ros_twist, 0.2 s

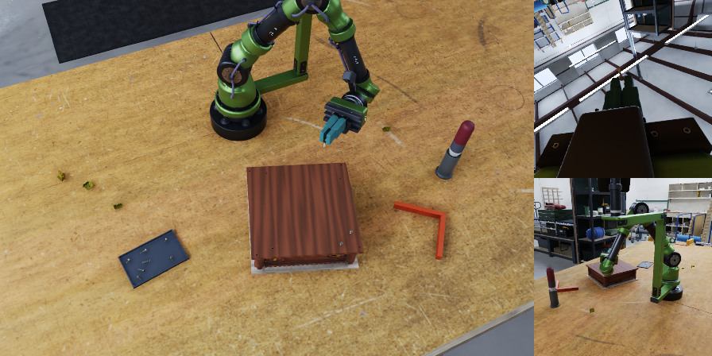R 324 101 224, 54 -83 12, 83 55 10, 6. Camera 943 -341 1097, -53 24 -81, 41 91 1

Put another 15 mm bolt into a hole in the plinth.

twist: {linear: {x: 0.000, y: 0.082, z: -0.196}, angular: {x: -0.17, y: 0.15, z: 0.37}}
gripper: {position: 0.000}
